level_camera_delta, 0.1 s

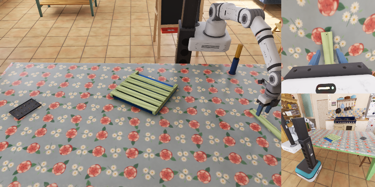R 655 868 885, -1 100 0, 93 1 37, 52. Base. Camera 1672, 0 64 77, 100 0 0

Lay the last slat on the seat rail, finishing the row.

R500519500500500500500
